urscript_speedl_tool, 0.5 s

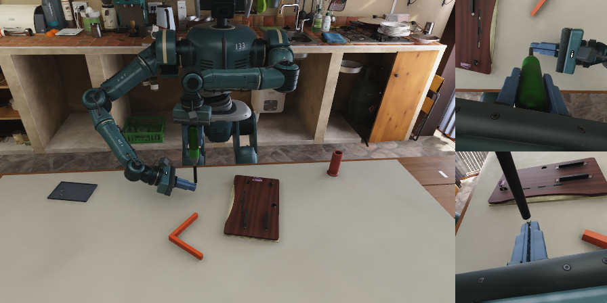R -110 718 850, 91 40 8, 9 0 -100, 2. L -98 526 852, 0 100 0, -99 0 11, 32. Base. Camera 1543, 1 55 83, 100 -2 0

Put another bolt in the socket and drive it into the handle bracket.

speedl(in_tool([0.000, 0.000, 0.000, 0.00, 0.00, 0.00]), a=5) # right
rq_move(255) # right
speedl(in_tool([0.000, 0.002, 0.016, 0.00, 0.00, 0.00]), a=5) # left
rq_move(255) # left
set_base([0.000, 0.000, 0.000])
